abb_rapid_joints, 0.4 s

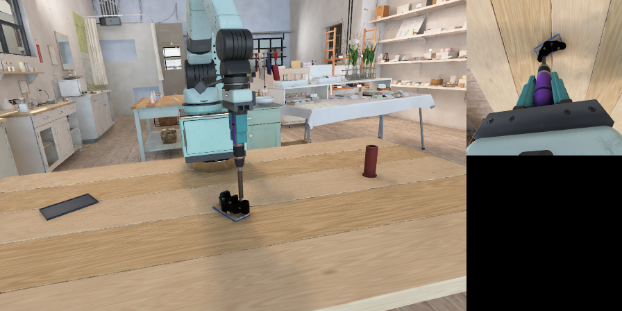R joints -1 31 7 110 -6 39 -86, 452 16 223, 0 0 -100, -99 -12 0, 30. Camera 1149 -133 392, -94 18 -29, 20 98 -6
MoveAbsJ [-0.5,31.2,6.9,109.8,-5.8,39.3,-86.3], vmax, fine, tool0;
g_MoveTo 30.2;

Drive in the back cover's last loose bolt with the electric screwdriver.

MoveAbsJ [-0.3,31.2,6.9,110.3,-5.8,38.9,-86.5], vmax, fine, tool0;
g_MoveTo 0.1;
